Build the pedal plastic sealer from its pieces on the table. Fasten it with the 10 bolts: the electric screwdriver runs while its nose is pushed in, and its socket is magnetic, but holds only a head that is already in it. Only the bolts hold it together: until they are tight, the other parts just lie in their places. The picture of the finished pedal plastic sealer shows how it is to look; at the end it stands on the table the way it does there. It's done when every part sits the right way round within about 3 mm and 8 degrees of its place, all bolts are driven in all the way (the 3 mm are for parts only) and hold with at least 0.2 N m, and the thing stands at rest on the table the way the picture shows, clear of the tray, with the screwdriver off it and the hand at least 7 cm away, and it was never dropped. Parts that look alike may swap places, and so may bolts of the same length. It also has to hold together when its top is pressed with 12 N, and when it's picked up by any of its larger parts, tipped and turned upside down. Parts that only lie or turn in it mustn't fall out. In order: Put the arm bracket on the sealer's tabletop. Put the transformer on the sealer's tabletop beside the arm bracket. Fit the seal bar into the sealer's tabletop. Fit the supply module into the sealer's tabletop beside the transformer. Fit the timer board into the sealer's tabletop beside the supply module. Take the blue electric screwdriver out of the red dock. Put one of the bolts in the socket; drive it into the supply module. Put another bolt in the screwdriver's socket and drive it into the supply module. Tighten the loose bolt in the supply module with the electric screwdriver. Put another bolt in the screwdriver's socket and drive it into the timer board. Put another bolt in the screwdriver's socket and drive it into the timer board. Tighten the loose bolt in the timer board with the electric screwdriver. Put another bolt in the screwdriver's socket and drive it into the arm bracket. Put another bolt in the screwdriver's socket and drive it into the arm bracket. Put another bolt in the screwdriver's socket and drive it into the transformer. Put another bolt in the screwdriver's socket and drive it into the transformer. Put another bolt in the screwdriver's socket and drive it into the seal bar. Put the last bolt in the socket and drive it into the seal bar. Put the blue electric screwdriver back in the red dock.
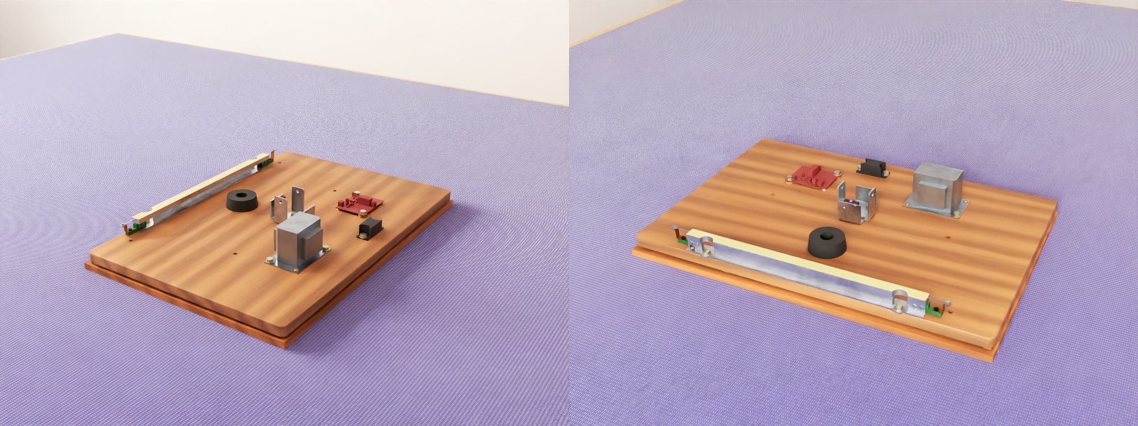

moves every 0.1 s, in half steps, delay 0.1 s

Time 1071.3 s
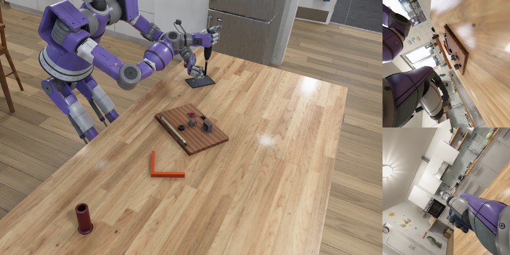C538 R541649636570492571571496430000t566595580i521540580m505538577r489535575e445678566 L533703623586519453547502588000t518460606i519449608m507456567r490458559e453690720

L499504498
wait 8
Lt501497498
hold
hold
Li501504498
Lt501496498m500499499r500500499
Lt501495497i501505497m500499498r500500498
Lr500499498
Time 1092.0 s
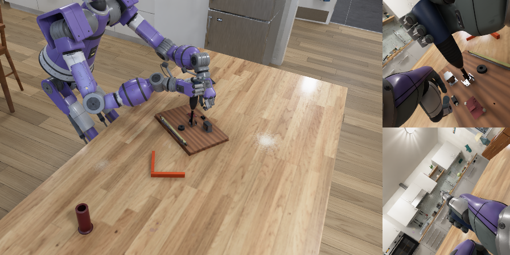C538 R530678565594493534534495406000t566595580i521540580m505538577r489535575e409707556 L530718573500600500457500590002t517466606i519441608m506456574r490460566e480686655

hold
hold
hold
hold
hold
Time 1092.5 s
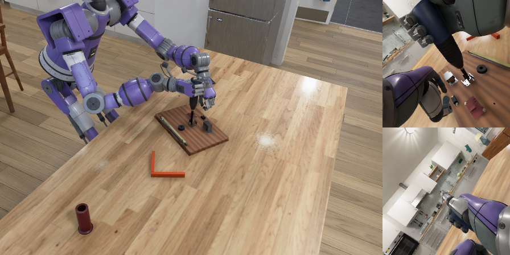C538 R530678565594493534534495406000t566595580i521540580m505538577r489535575e409707556 L530718573500600500457500590002t517466606i519441608m506456574r490460566e480686655

hold
hold
hold
hold
Ri501501493m500502493r499501496
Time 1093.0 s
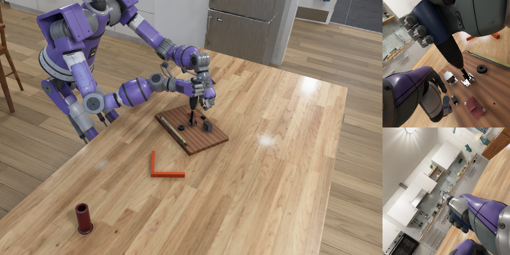C538 R530678565594493534534495406000t566595580i521540579m505537577r489535574e409707556 L530718573500600500457500590002t517466606i519441608m506456574r490460566e480686655

hold
hold
hold
hold
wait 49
R500506500 L498500510500506500500
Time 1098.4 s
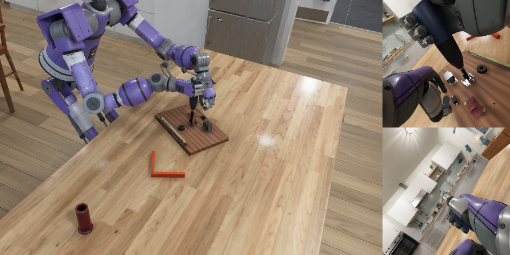C538 R530678565594493534534495406000t566595580i522540579m505537577r489535575e409707556 L530718573500600500457500590002t517466606i519441608m506456574r490460566e480686655

R499502498 L496500522500514500500
R500498500 L496496545500524500500
R500494500 L494490564500536500500
R500488500 L492486585500548500500
R500478500e507494492 L490486599501558502500
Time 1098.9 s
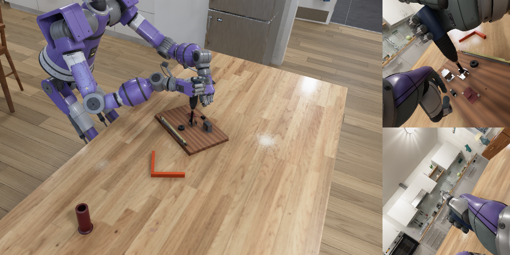C538 R530678565594493534534495406000t566595580i522540579m505537577r489535575e409707556 L529716584501600500477500597002t517466606i519441608m506456574r490460566e482686666

R499462503 L489484611501562502500
R500456504 L488484609499562503500
R499452503498498501500e516482478 L487488610499562503500
R498452501498494501500 L487494610499562503500
R495456503499488503500 L488506609499562503500
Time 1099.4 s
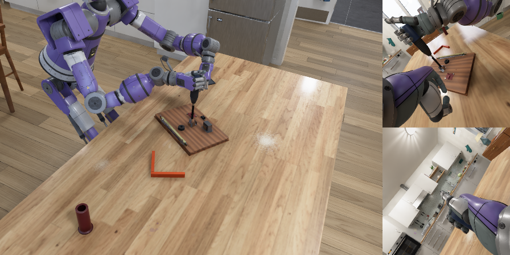C538 R530668565593492535534495406000t566595580i522540579m505537577r489535574e412703552 L526713611500600499530500595002t517466606i519441608m506456574r490460566e484682682

R494460505501480502500e503470449 L488516605499562503500
R494462505500476500500 L487524606500562504500
R492466506498476501500 L485530607498562505500e507468544
R494474505499480503500 L487532606498560505500e508456547
R496480502498486501500 L488532609498560505500e509452545
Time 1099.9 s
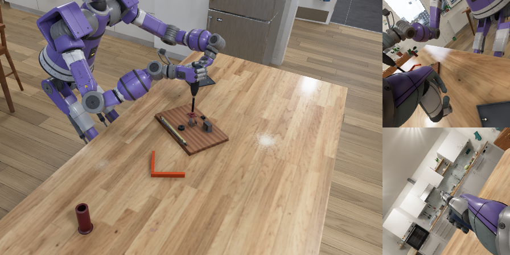C538 R528658567586492550550495414000t566595580i522540579m505537577r489535574e412696540 L522718638497600498575503566002t517466606i519441608m506456574r490460566e485676693

R498490501498492501500 L489530598497556504500e507460532
L492528585497548504500e506468524
L495520561499534503500
L496514540501522502500e504488507
L498506519501512502500
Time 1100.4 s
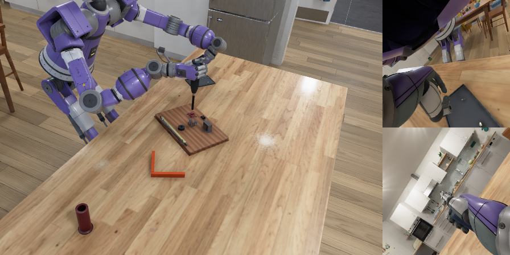C538 R528657568583492555554495416000t566595580i522540579m505537577r489535574e412694538 L520725659493600497595507530002t517466606i519441608m506456574r490460566e486669699

L499502507
hold
hold
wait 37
L499506503500502500500
L499518507500506500500e503494501
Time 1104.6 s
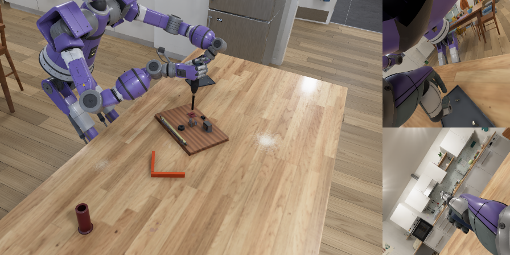C538 R528657568583492555554495416000t566595580i522540579m505537577r489535574e412694538 L520725661493600498596507527002t517466606i519441608m506456574r490460566e486668699

L497530511500510500500
L497538515499514498500
L497540515499514498500
L498532510500508500500
L498524505
